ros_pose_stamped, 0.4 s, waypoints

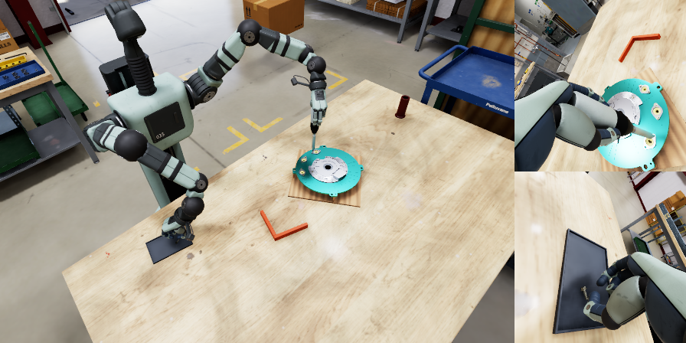R 429 -200 26, 0 0 -100, -71 -71 0, 4, tips 14 27 91, 15 51 92, 5 37 62, -9 34 55. L 483 452 216, 1 -4 -100, -82 57 -3, 27, tips 12 -19 105, 20 -59 105, 5 -59 106, -9 -37 47. Base. Camera 1124 -329 983, -56 41 -72, 65 75 -7
right_pose: {position: {x: 0.4294, y: -0.2000, z: 0.0261}, orientation: {x: 0.924, y: -0.383, z: -0.002, w: 0.002}}
right_gripper: {position: 0.0043}
right_thumb: {thumb_x: 0.0145, thumb_y: 0.0272, thumb_z: 0.0908}
right_index: {index_x: 0.0150, index_y: 0.0514, index_z: 0.0918}
right_middle: {middle_x: 0.0054, middle_y: 0.0367, middle_z: 0.0623}
right_ring: {ring_x: -0.0088, ring_y: 0.0340, ring_z: 0.0552}
left_pose: {position: {x: 0.4830, y: 0.4521, z: 0.2164}, orientation: {x: 0.461, y: -0.887, z: 0.021, w: 0.005}}
left_gripper: {position: 0.0267}
left_thumb: {thumb_x: 0.0122, thumb_y: -0.0194, thumb_z: 0.1046}
left_index: {index_x: 0.0199, index_y: -0.0588, index_z: 0.1048}
left_middle: {middle_x: 0.0049, middle_y: -0.0586, middle_z: 0.1056}
left_ring: {ring_x: -0.0085, ring_y: -0.0365, ring_z: 0.0467}
base: {forward: 0.0000, left: 0.0000, turn_left: 0.000}

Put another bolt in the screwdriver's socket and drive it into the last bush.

right_pose: {position: {x: 0.4293, y: -0.2001, z: 0.0262}, orientation: {x: 0.924, y: -0.383, z: -0.002, w: 0.002}}
right_gripper: {position: 0.0046}
right_index: {index_x: 0.0149, index_y: 0.0516, index_z: 0.0919}
right_middle: {middle_x: 0.0054, middle_y: 0.0369, middle_z: 0.0622}
right_ring: {ring_x: -0.0088, ring_y: 0.0340, ring_z: 0.0553}
left_pose: {position: {x: 0.4831, y: 0.4505, z: 0.2163}, orientation: {x: 0.461, y: -0.887, z: 0.021, w: 0.005}}
left_gripper: {position: 0.0117}
left_thumb: {thumb_x: 0.0144, thumb_y: -0.0484, thumb_z: 0.0936}
left_index: {index_x: 0.0179, index_y: -0.0439, index_z: 0.0999}
left_middle: {middle_x: 0.0044, middle_y: -0.0429, middle_z: 0.0996}
left_ring: {ring_x: -0.0085, ring_y: -0.0362, ring_z: 0.0469}
base: {forward: 0.0000, left: 0.0001, turn_left: 0.000}
